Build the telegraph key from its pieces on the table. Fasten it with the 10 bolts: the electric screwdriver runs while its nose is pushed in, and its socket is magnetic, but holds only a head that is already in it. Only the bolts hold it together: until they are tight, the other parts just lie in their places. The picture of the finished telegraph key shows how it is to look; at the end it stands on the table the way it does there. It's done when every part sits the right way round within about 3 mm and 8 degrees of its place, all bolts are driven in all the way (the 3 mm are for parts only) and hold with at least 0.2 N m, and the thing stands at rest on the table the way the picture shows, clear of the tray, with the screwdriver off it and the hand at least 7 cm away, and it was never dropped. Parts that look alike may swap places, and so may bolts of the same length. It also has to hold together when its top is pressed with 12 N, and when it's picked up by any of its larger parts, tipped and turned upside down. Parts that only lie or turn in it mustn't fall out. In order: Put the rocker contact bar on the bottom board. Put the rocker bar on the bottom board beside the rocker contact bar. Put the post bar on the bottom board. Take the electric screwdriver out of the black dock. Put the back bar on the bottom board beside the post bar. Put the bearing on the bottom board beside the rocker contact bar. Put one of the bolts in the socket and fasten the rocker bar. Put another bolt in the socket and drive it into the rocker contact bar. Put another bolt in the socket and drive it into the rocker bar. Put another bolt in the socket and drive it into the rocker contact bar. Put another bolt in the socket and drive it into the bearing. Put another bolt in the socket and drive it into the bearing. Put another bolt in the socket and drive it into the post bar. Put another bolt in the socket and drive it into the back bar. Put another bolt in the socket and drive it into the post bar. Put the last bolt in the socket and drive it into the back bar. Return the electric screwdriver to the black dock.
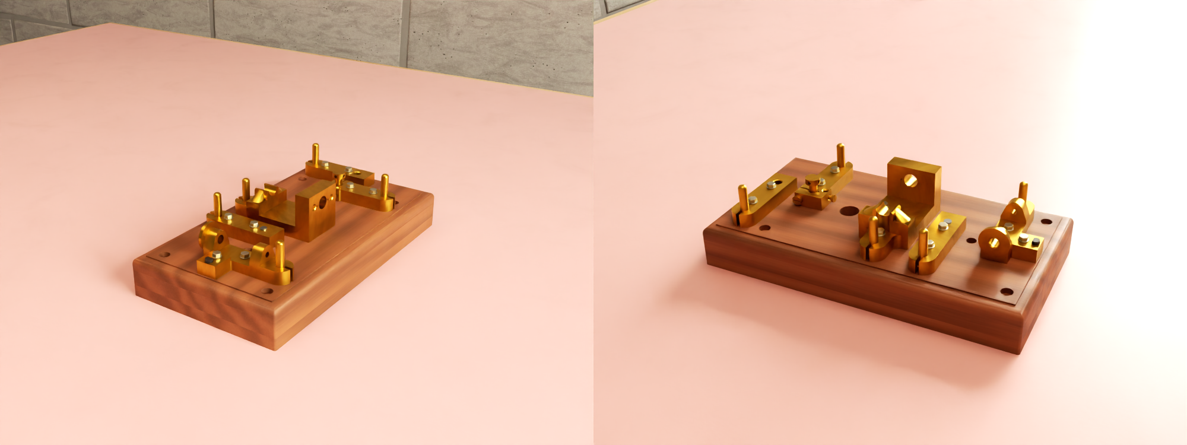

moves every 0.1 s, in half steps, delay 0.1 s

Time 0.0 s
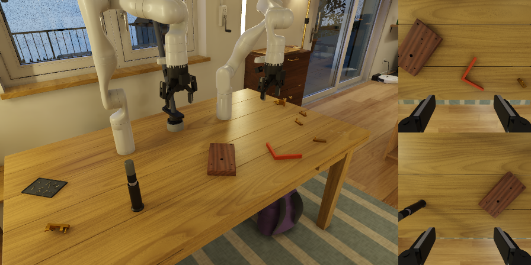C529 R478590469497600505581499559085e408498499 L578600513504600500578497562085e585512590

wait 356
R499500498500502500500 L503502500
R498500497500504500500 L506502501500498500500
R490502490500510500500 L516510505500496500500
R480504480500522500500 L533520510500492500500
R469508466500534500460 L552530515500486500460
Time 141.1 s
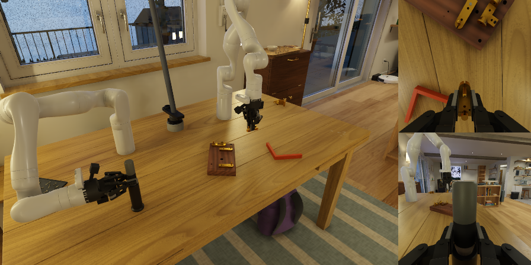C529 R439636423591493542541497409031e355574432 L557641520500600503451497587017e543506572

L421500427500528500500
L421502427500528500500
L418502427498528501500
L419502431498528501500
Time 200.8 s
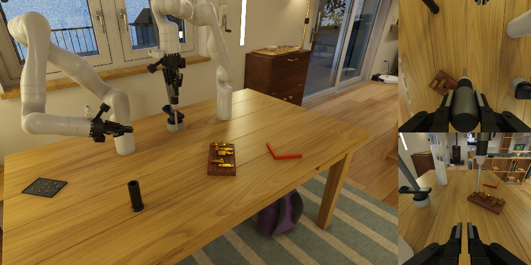C529 R424615473578533553557497418010e361518471 L471582491500600503437497578031e504517560

R398532473479498529500e512476531 L499490498500482500500
R397534471479498529500 L499494498500492500500
R395534470481498530500 L500498500
R394534468481500530500
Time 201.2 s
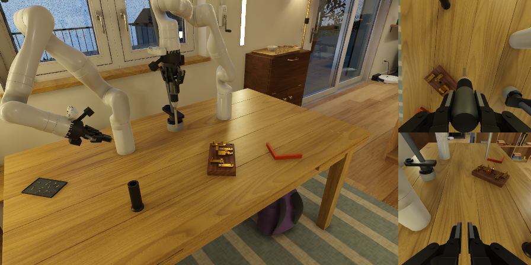C529 R403622468569555547558497419009e362514478 L471580490499600503426497567031e503518559

R395532470479500529500
R397534471479498529500
R400534472481498530500
R401532473481500530500
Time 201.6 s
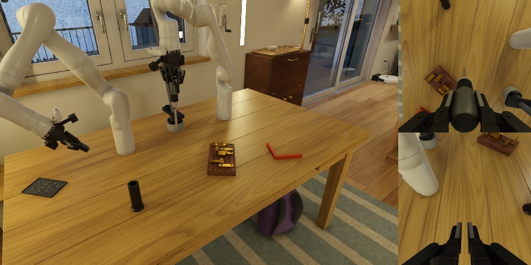C529 R380630462555574538558497419009e361512482 L471580490499600503426497567031e503518559

R400532472481500530500
R400534472481500530500
R401536470479500529500
R400536472479500529500
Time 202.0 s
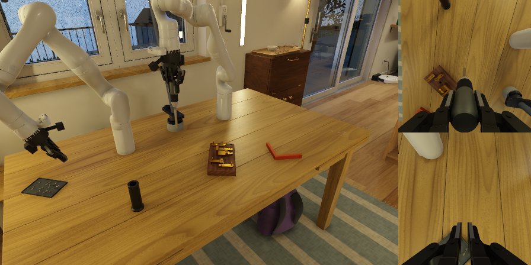C529 R359638456538589526559499419009e361511485 L471580490499600503426497567031e503518560

R400532472481498530500
R401528470482500529500e487502510
R407526471482500526500
R419528474483500523500e473508514
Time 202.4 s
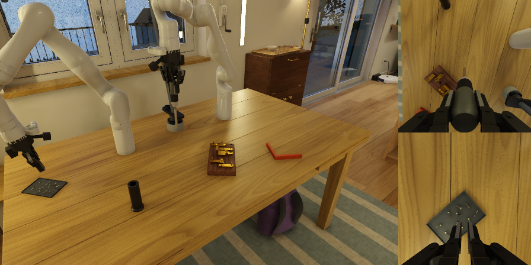C529 R337645450519597514559500419009e358511486 L471580490499600503426497567031e503518560

R441526483486500518500
R463520491491500512500
R482512496
R492506499
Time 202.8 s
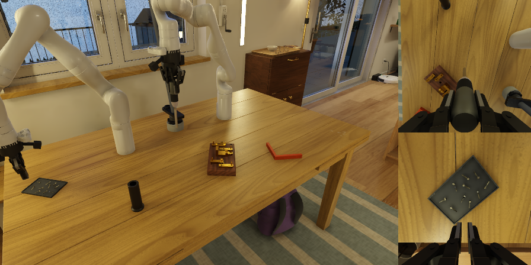C529 R324651446507600505559500419009e354513488 L471580490499600503426497567031e503518560

hold
hold
hold
hold
hold
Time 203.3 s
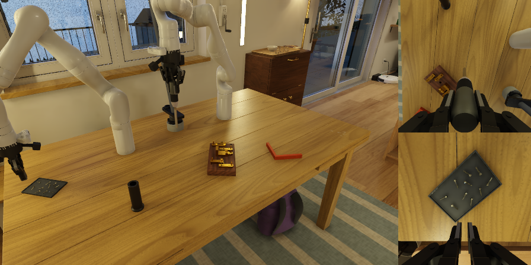C529 R323651446506600504559500419009e353513487 L471580490499600503426497567031e503518559

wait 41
R503500500500498500500
R506500501500496500500
R517502499498490501500e497498510
R533508497498482501500e494498515
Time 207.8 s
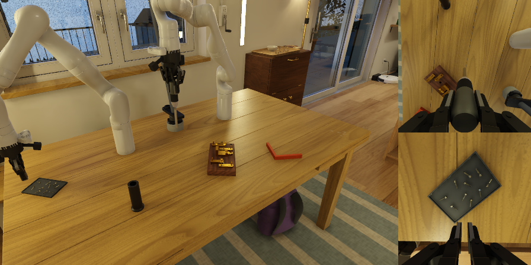C529 R324651446506600504560500420009e353513487 L471580490499600503426497567031e503518559

R546518497497476502500e493498513
R553526497494472505500e497498510
R546530497490476510500e502496506
R530532497485484514500
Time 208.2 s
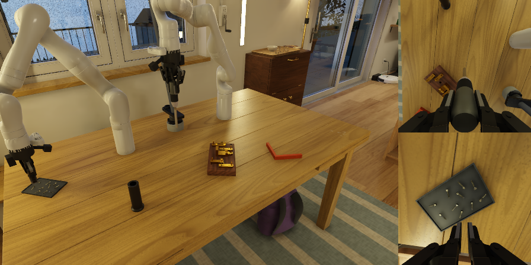C529 R333656446502600502574499433009e352513490 L471580490499600503426497567031e503518559

R516532495483490513500
R508528497483496511500
R502520499485498509500
R500510500489500506500
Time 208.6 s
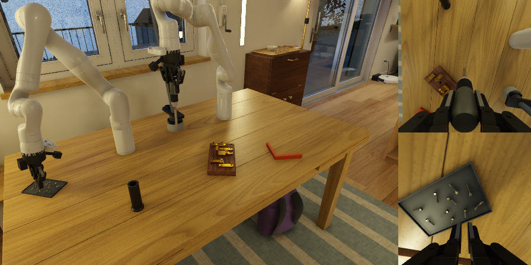C529 R336663445494599490578499438009e355512488 L471580490499600503426497567031e503518560

hold
R498500501
hold
hold
hold
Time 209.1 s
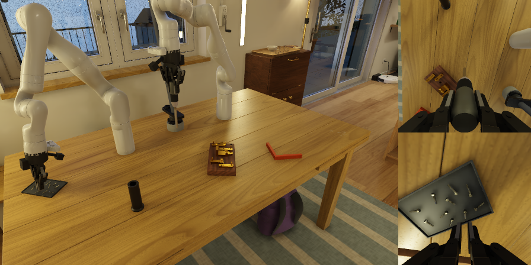C529 R336664445492599487578498438009e357512486 L471580490499600503426497567031e503518559

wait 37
R500502497500498500500
R500508497500496500500
R500514497500494500500
R502516499500494500500
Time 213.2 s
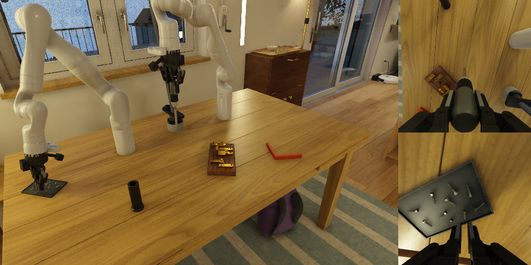C529 R336665444492599486579498439009e356513486 L471580490499600503426497567031e503518559

R502516499500494500500
R502514499
R500510500
R501508502
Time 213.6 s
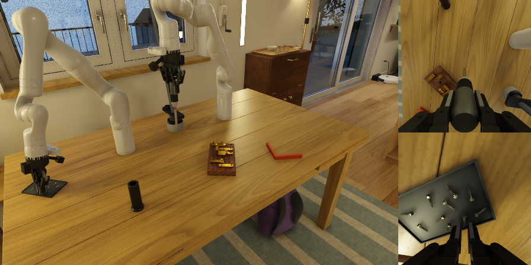C529 R336668444493599486581498442009e354515483 L471580490499600503426497567031e503518560

R498508501
R500508500
hold
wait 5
R499506498500500500495
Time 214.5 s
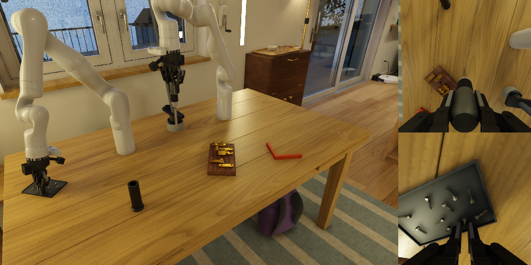C529 R336669444493599486581498442009e354515482 L471580490499600503426497567031e503518559

R499506498500500500495
hold
hold
hold
hold
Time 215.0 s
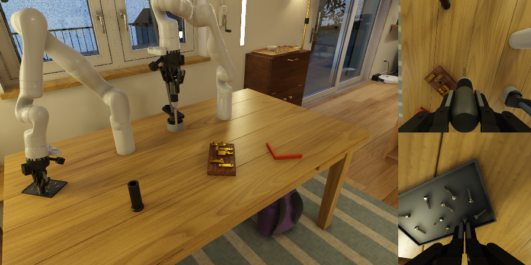C529 R336669444493599486581498442002e354515482 L471580490499600503426497567031e503518559

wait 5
R498504501
R500504503
R500498503
R500488503504500499500
R500476503509500495500
R499464498512500493500
R507462502517500489500
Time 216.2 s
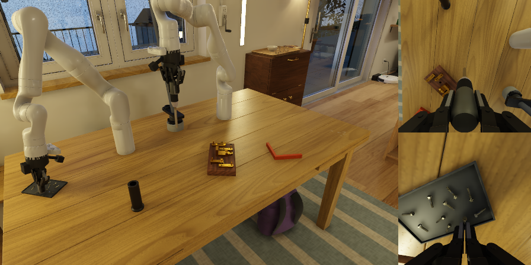C529 R336666444494599489581498442002e353514485 L471580490499600503426497567031e503518559

R515462503520502487500
R523464507522502486500
R544466514522502483500
R568468526524504482500
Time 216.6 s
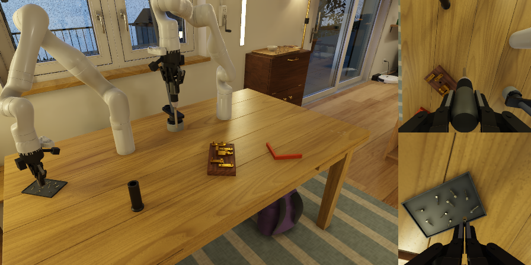C529 R339658446502600503581500441002e351513490 L471580490499600503426497567031e503518559

R589472533525506480500
R600476534525508480500
R607480533524508479500
R610478534524508479500
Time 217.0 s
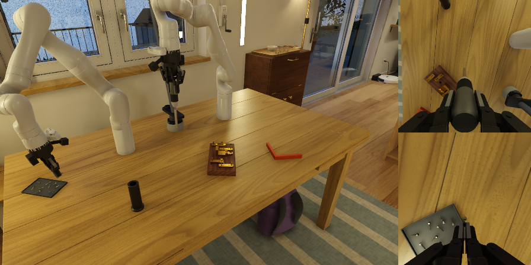C529 R357651452516597519578499437002e354513489 L471580490499600503426497567031e503518559

R610478534524508479500
R609478532523506477500
R606480532523506477500
R607482531523508477500
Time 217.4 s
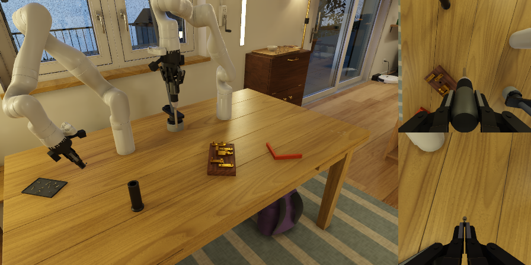C529 R380646459531589533574499433002e356513484 L471580490499600503426497567031e503518559

R609482532523508477500
R608480535522508476500
R608478535522508476500
R610478534520508477500
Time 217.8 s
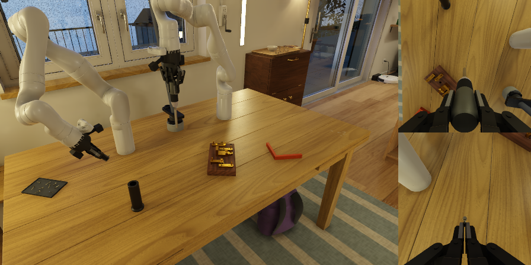C529 R403642466546577544570499429002e355516478 L471580490499600503426497567031e503518559

R610478531520508477500
R608478528520508474500
R603476531520508474500
R601474536519510475500
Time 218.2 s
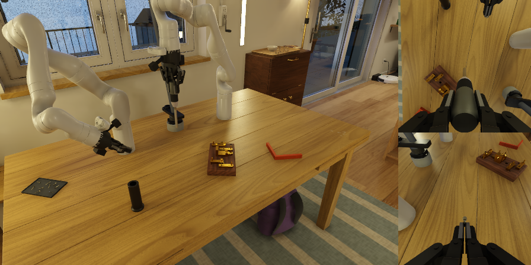C529 R426637472560560552566498425002e354522470 L471580490499600503426497567031e503518559

R601474536519510475500e491540456
R605474530519510475500
R603476531517508477500
R595478538514508479500
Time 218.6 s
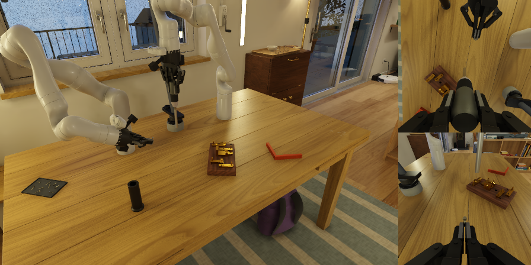C529 R448631479573541555561498421002e353531460 L471580490499600503426497567031e503518559

R581484536508506484500
R566490533505504491500
R548496526504504495500
R534500521
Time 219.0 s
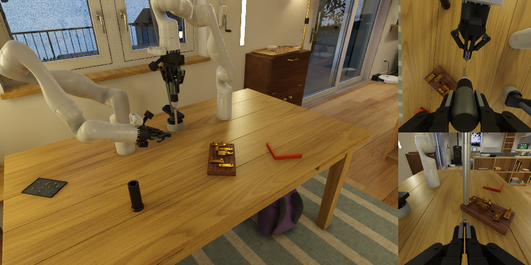C529 R465627486578529556559498419002e353541449 L471580490499600503426497567031e503518559

R521500514
R511500507
hold
R500500500
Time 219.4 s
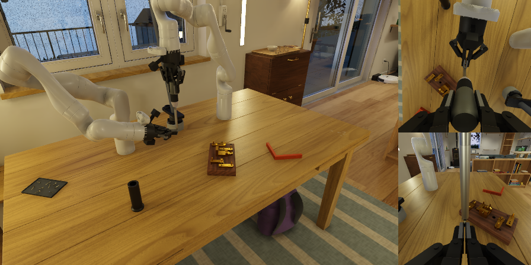C529 R470627489579527555558497418002e355544446 L471580490499600503426497567031e503518559

hold
hold
hold
hold
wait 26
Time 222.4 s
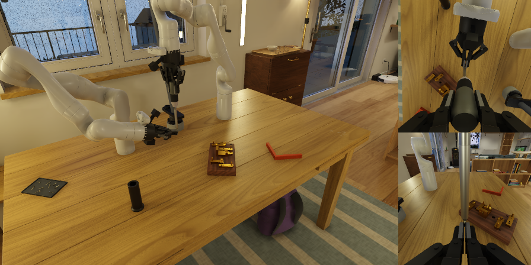C529 R470627489579527555557497418002e355544446 L471580490499600503426497567031e503518559

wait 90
L500498500500504500500
L500496500500514500500
L500496500500524500500
L500496500500536500500
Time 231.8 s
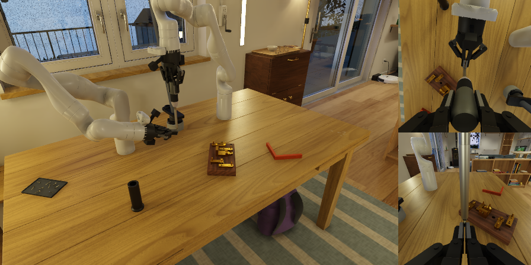C529 R470627489579527555557497418002e355544446 L471580491499600503429497570031e503518559

L500496500500546500500
L502496499500550500500
L502496499500552500500
L500496500502552499500
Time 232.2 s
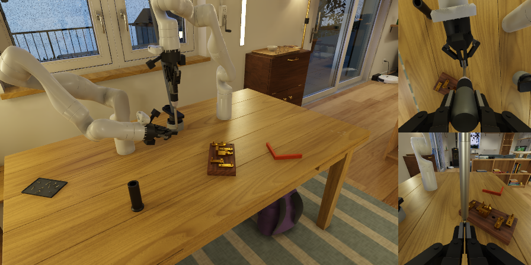C529 R470627489579527555557497418002e355544446 L472579491500600503454497589031e505518559

L499498498502550499500
L499500498500544500500
L502500499500534500500
L500496500500522500500
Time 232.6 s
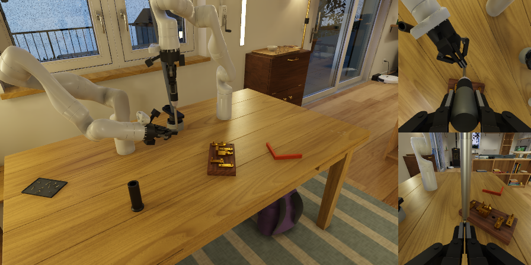C529 R470627489579528555557497418002e355544447 L472579491502600503490497599031e506519557

L498496501500512500500
hold
hold
L500498500500500500500
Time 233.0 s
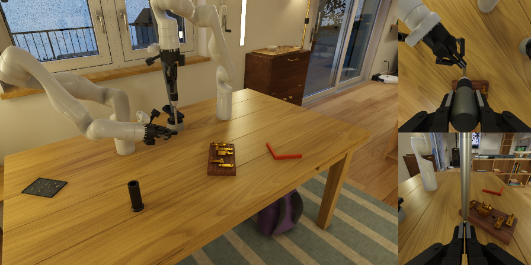C529 R470627489579527555557497418002e355544446 L472579491502600503501497600031e506519557

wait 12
L501502502
L501506502
L500506500
L500504500
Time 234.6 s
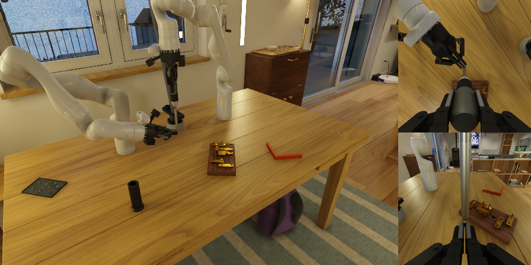C529 R470627489579527555557497418002e355544446 L472580491503600503501497600031e507518558

L500504500
L500504500
L501504502
hold
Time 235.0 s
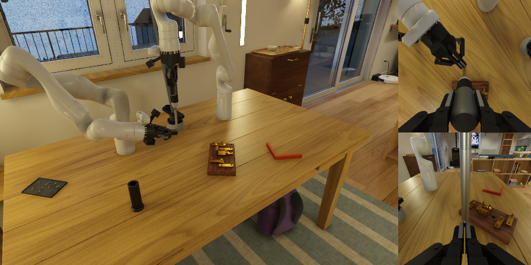C529 R470627489579528555557497418002e355544446 L472581491503600503501497600031e507518558

hold
hold
hold
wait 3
L499504498
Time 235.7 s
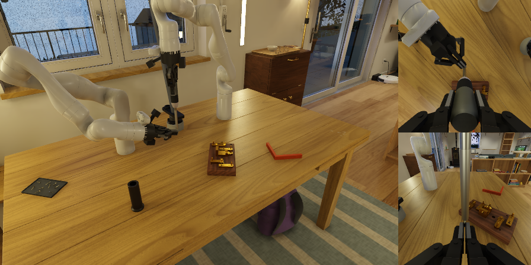C529 R471627489579528555557497418002e355544446 L472581491502600503501497600031e507518558

hold
hold
L500502500
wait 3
L504500502
hold
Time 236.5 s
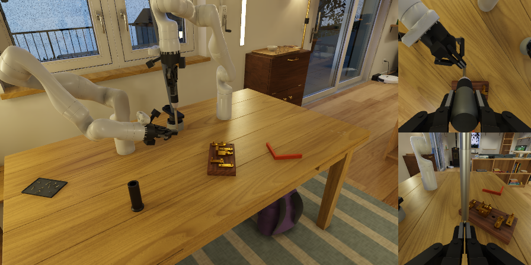C529 R470627489579528554557497418002e355544447 L472581491503600503501497600031e507518558

L498500501
L494500499
L498500497
L502502496
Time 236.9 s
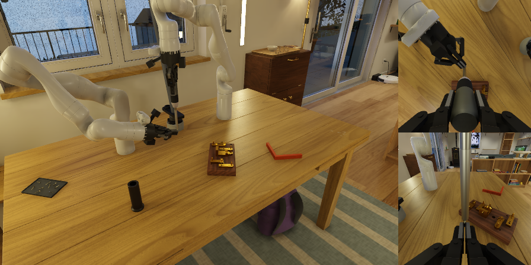C529 R470627490579528555557497418002e355544447 L472581491503600503501497600031e507518558

L503502498
L500502500500508500500
L498502501500528500500
L498502501500548500500
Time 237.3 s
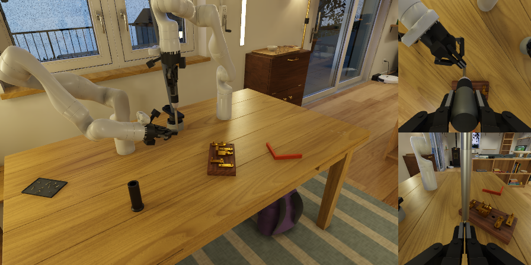C529 R470627489579528555557497418002e355544446 L473581491503600503503497600031e507518557

L498502501498560501500e524496494
L498500501500566500500e535500486
L500500500500562500500e535504480
L502500499501556502500
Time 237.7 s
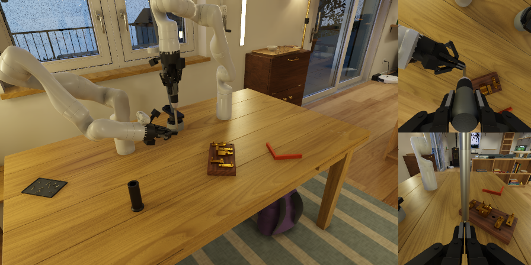C529 R470627489579528555557497418002e355544446 L473581491504600501544497590031e511518556

L502500499501554502500
L500500500500554500500
L498500501500556500500
L498500501500554500500
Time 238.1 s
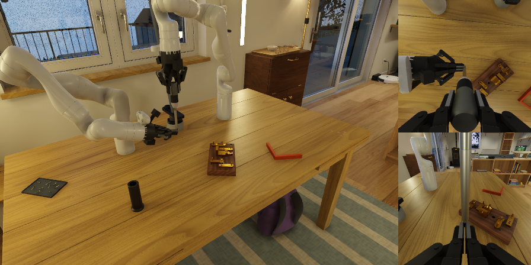C529 R470627489579528555557497418002e355544447 L473581490504600500577497564031e515519554

L500500500500552500500
L500502500500534500500
L500502500500506500500
L502502499500488500500
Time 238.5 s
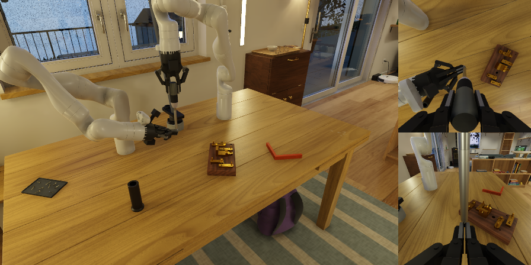C529 R470627489579528555557497418002e355544447 L473581490503600498594497533031e516519553

L500502500500482500500
L500502500500482500500
L498502501500482500500
L500504500500486500500
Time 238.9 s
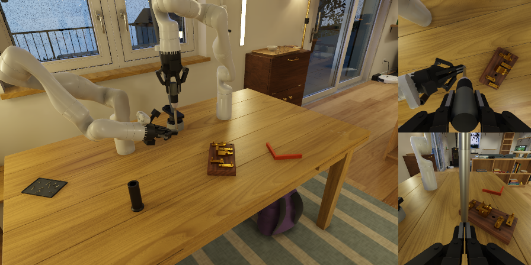C529 R471627489579528555557497418002e355544446 L474581490503600499590497543031e516519553

hold
hold
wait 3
L501502502
L502500503
